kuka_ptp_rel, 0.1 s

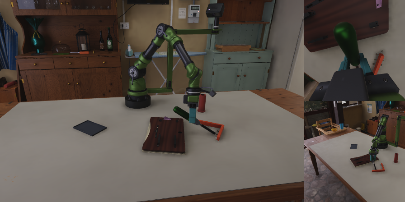R joints -50 34 -24 98 -1 52 120, 406 231 68, 14 -1 -99, -92 36 -13, 32. Camera 1257 -93 507, -92 14 -36, 15 99 0

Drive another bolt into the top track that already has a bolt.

PTP_REL {A1 -1.62, A2 -0.42, A3 -0.90, A4 1.47, A5 -1.37, A6 -3.29, A7 0.80}
GRIP(22.5)
